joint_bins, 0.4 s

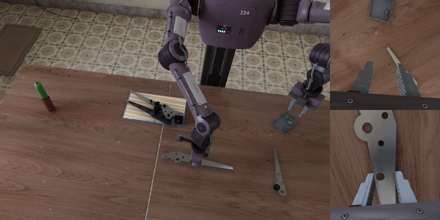R joints 86 3 -123 50 -62 17 -121, 593 -82 30, -1 -1 -100, -99 12 0, 33. L joints 132 60 -127 117 -82 18 105, 425 292 254, 0 0 -100, 59 81 0, 38. Torso joints 727. Base. Camera 1149 -153 1170, -58 -7 -81, -14 99 1

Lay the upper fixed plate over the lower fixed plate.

139 134 133 141 121 128 131 54 128 128 128 128 128 128 128 89 128 128 128 128
